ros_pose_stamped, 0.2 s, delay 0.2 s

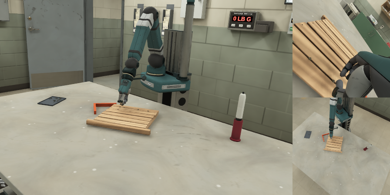R 432 352 45, 6 -6 -100, 66 75 0, 4, tips 18 33 106, 18 61 108, 6 44 74. Base. Camera 905 1599 501, -42 -86 -29, -90 42 6
pose: {position: {x: 0.4318, y: 0.3520, z: 0.0446}, orientation: {x: 0.353, y: 0.935, z: -0.015, w: 0.039}}
gripper: {position: 0.0039}
thumb: {thumb_x: 0.0179, thumb_y: 0.0334, thumb_z: 0.1061}
index: {index_x: 0.0180, index_y: 0.0609, index_z: 0.1080}
middle: {middle_x: 0.0062, middle_y: 0.0438, middle_z: 0.0737}
base: {forward: 0.0000, left: 0.0000, turn_left: 0.000}

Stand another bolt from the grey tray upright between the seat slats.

pose: {position: {x: 0.5053, y: 0.3094, z: 0.0559}, orientation: {x: 0.445, y: 0.895, z: -0.009, w: 0.022}}
thumb: {thumb_x: 0.0180, thumb_y: 0.0339, thumb_z: 0.1062}
index: {index_x: 0.0180, index_y: 0.0607, index_z: 0.1079}
middle: {middle_x: 0.0061, middle_y: 0.0440, middle_z: 0.0741}
